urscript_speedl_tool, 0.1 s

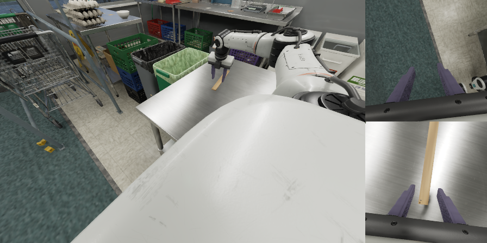R 232 438 723, 18 94 29, 85 0 -52, 56. L -551 252 -32, -13 98 16, 78 0 63, 56. Base. Head -49 51. Camera 508, 0 78 63, 100 0 0

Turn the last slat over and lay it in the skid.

speedl(in_tool([-0.009, 0.000, 0.024, 0.00, 0.00, 0.00]), a=5) # right
rq_move(155) # right
speedl(in_tool([0.000, 0.000, 0.000, 0.00, 0.00, 0.00]), a=5) # left
rq_move(143) # left
set_base([0.000, 0.000, 0.00])
set_head([0.00, 0.00])
